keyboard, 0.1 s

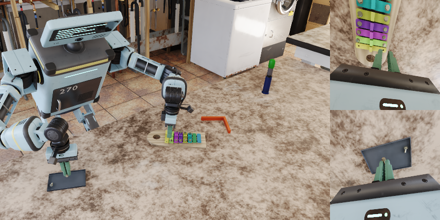R -370 867 913, 4 100 0, -98 4 -19, 4. L 44 846 1161, -4 100 0, -9 0 -100, 16. Base. Camera 915, 1 53 85, 100 -3 0

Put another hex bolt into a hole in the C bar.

R> d11 r3 w7 q3 l2 x4 L> a6 r5 s4 e1 j2
